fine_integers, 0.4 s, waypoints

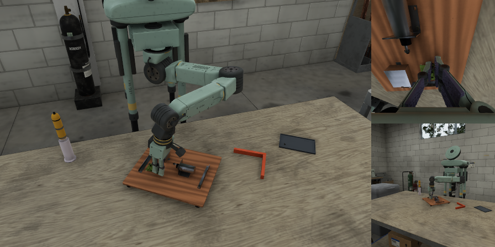R 663 -105 51, -9 -12 -99, 76 -65 1, 6. Base. Camera 1392 -207 779, -78 22 -58, 28 96 -1
66268,-10495,5119,27786,12870,-2052,601,0,0,0

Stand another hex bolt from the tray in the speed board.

66268,-10495,4719,27790,12870,-2044,87,46,-4,0
